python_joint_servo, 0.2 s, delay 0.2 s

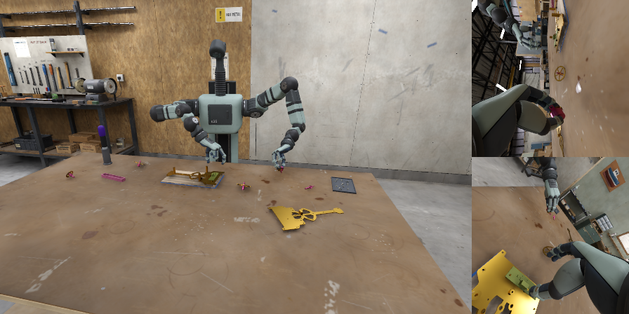R joints 93 22 99 77 61 -10 -104, 556 11 103, 4 5 -100, 29 95 6, 61, tips 13 4 105, 20 77 106, 5 79 105, -9 34 55. L joints 134 32 -25 110 -58 11 -109, 535 316 69, 66 8 -75, -43 86 -28, 10, tips 13 -27 104, 20 -49 105, 6 -50 105, -8 -36 47. Torso joints 603. Base. Camera 1662 139 526, -94 -3 -34, -3 100 0
right.servo_j([1.615, 0.378, 1.727, 1.343, 1.058, -0.168, -1.823])
right.gripper.move(0.061)
right.move_thumb(0.013, 0.004, 0.105)
right.move_index(0.020, 0.077, 0.106)
right.move_middle(0.005, 0.079, 0.105)
right.move_ring(-0.009, 0.034, 0.055)
left.servo_j([2.330, 0.562, -0.434, 1.925, -1.017, 0.184, -1.906])
left.gripper.move(0.010)
left.move_thumb(0.013, -0.027, 0.104)
left.move_index(0.020, -0.049, 0.105)
left.move_middle(0.006, -0.050, 0.105)
left.move_ring(-0.008, -0.036, 0.047)
torso.move(0.603)
base.move(0.000, 0.000, 0.000)

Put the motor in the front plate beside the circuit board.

right.servo_j([1.516, 0.401, 1.819, 1.503, 0.971, 0.077, -1.694])
right.gripper.move(0.037)
right.move_thumb(0.013, 0.014, 0.105)
right.move_index(0.020, 0.064, 0.106)
right.move_middle(0.005, 0.065, 0.105)
left.servo_j([2.264, 0.667, -0.310, 1.751, -0.983, -0.017, -1.360])
left.gripper.move(0.000)
left.move_thumb(0.015, -0.045, 0.097)
left.move_index(0.018, -0.041, 0.102)
left.move_middle(0.004, -0.041, 0.101)
torso.move(0.615)
